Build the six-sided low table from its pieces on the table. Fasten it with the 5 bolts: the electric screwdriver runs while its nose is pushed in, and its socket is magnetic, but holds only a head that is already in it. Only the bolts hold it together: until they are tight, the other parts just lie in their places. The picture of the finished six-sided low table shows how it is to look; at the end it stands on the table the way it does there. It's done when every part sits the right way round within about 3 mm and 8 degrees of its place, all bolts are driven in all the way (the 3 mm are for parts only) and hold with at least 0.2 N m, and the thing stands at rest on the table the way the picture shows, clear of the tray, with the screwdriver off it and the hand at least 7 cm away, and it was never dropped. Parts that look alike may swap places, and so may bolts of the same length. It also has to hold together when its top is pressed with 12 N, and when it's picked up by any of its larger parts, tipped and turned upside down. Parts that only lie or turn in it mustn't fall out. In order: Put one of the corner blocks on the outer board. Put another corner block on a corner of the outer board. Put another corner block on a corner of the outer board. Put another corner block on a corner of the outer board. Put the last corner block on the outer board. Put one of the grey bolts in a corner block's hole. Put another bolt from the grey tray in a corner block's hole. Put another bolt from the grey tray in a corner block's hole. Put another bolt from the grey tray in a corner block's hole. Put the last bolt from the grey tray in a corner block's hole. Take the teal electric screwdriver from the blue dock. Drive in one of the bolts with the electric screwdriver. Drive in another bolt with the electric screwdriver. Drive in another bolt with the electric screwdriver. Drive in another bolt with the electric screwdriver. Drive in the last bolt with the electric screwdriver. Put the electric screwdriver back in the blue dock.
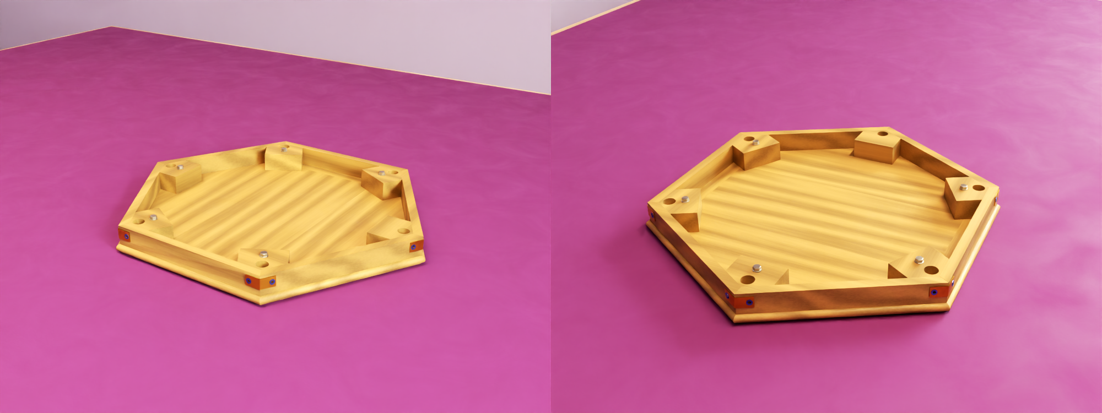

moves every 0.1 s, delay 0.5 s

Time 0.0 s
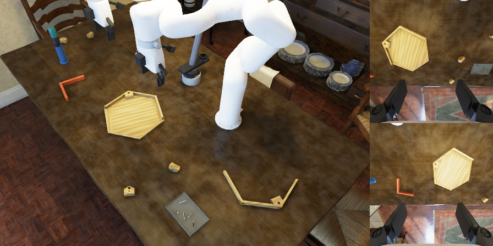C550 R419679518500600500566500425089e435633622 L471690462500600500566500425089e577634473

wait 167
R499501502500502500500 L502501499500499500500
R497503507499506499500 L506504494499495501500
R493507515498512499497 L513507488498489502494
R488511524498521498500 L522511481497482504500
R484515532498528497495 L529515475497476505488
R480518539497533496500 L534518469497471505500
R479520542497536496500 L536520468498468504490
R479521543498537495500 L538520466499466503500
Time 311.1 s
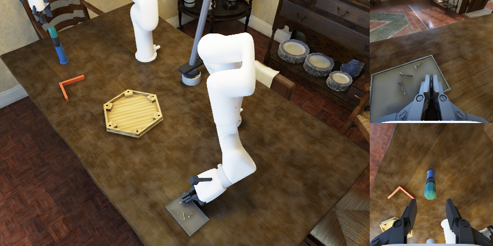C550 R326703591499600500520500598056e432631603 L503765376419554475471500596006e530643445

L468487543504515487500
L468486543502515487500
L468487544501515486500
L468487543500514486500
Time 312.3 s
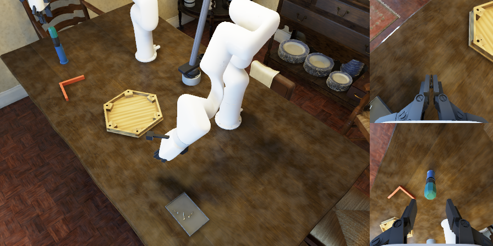C550 R326703591499600500520500598056e432631603 L472744417448585511517497599006e554630475

L469497542493513486500
L469498541492513486500
L469500542491513486500
L469501542491513486500
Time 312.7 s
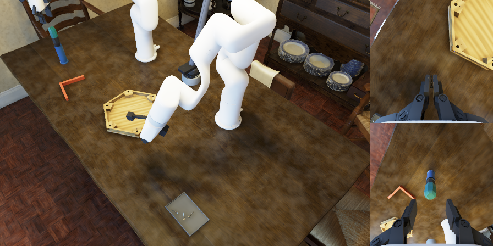C550 R326703591499600500520500598056e432631603 L459741435469594512535499594006e551630477

L468503542490513487500
L468504541490513488500
L468506541490513489500
L467507542490513489500
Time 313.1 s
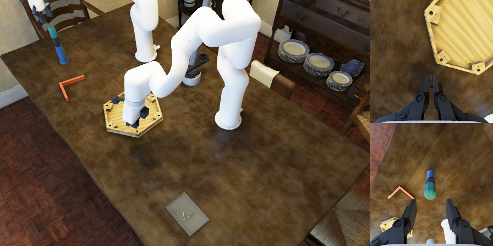C550 R326703591499600500520500598056e432631603 L446740452491600505552501586006e539631477

L468509541490513490500
L468510541490514491500e456532523
L469510540490514492500
L470511539490513493500
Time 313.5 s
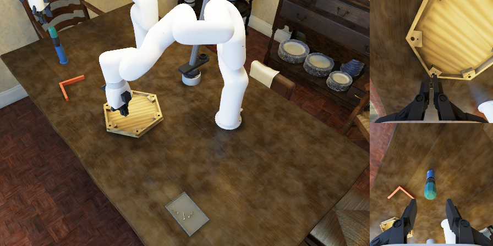C550 R326703591499600500520500598056e432631603 L434741467508599492565501576006e526635478

L473514535491511495500
L479517526493509496500
L487520515495506498500
L495518505
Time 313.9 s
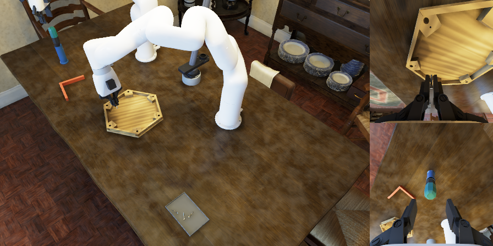C550 R326703591499600500520500598056e432631603 L420744484519595476579500562006e507646484

L497510500
hold
hold
hold
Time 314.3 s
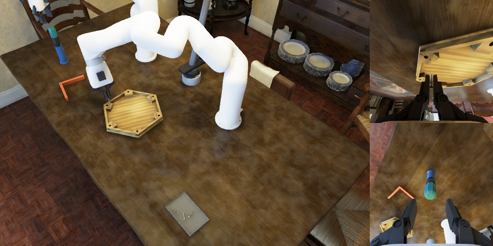C550 R326703591499600500520500598056e432631603 L409751499522589460588499547006e492665495

hold
hold
hold
hold
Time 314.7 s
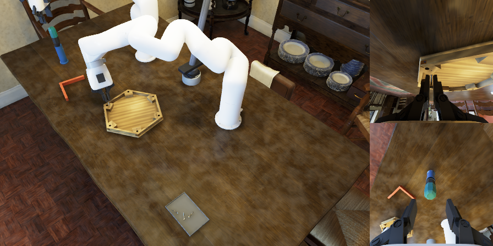C550 R326703591499600500520500598056e432631603 L408755500521589459589500546006e491667496

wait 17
L500501500
L500502500
L500504500
L500504500
L500504500
L500503500
L500503500
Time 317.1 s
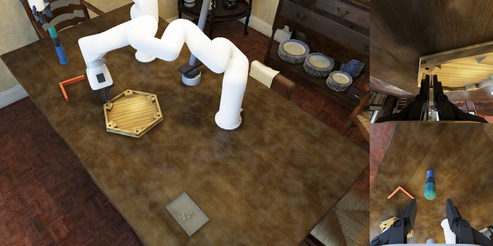C550 R326703591499600500520500598056e432631603 L408755500521589459589500547006e491666496

L500502500
L500502500
hold
L500502500
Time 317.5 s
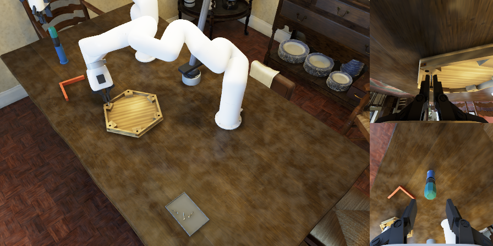C550 R326703591499600500520500598056e432631603 L408757500521589459589500547006e491667496

hold
L500501500
L500501500
hold
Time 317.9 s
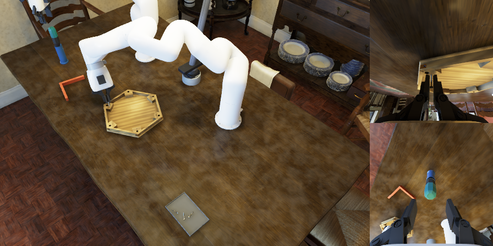C550 R326703591499600500520500598056e432631603 L408758500521589459589500547006e491667496

L500502500
hold
L500502500
L500501500
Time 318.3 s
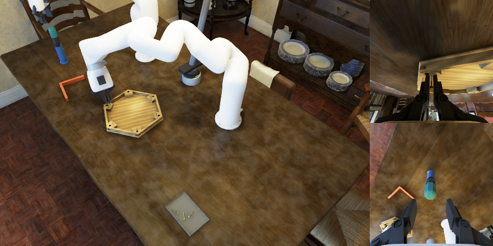C550 R326703591499600500520500598056e432631603 L408758500521589459589500547006e491668496

hold
L500502500
hold
hold
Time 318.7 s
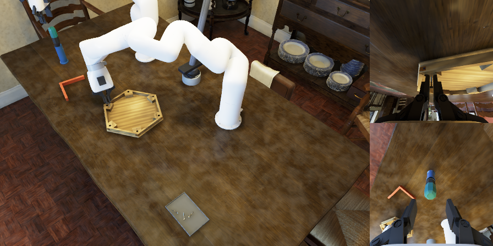C550 R326703591499600500520500598056e432631603 L408759500521589459589500547006e491668496

L500500500
hold
hold
hold
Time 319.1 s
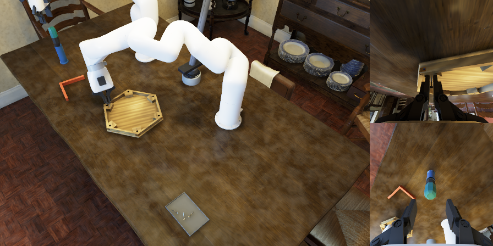C550 R326703591499600500520500598056e432631603 L408760500521589459589500547006e490668496

Le498502495
hold
hold
hold
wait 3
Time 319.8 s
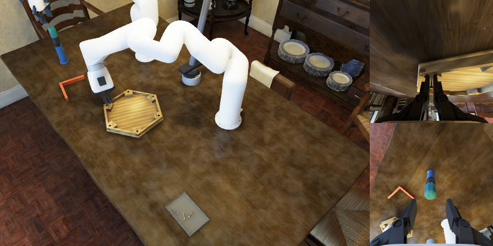C550 R326703591499600500520500598056e432631603 L408760500521589459589500546006e490668495

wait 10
L500500500500500500507
hold
hold
hold
hold
hold
hold
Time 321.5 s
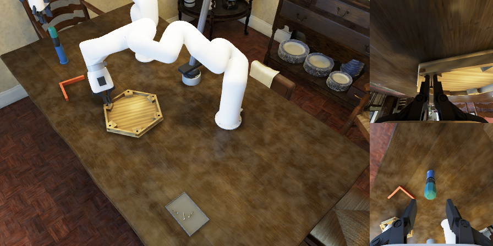C550 R326703591499600500520500598056e432631603 L408760500521589459589500546007e490668495

hold
hold
hold
hold
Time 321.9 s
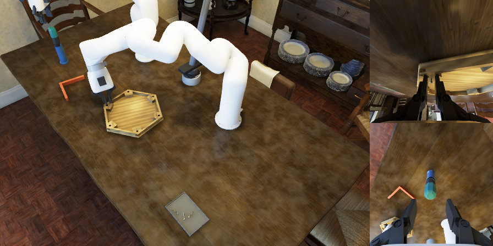C550 R326703591499600500520500598056e432631603 L408760500521589459589500546014e490668495

hold
hold
hold
hold
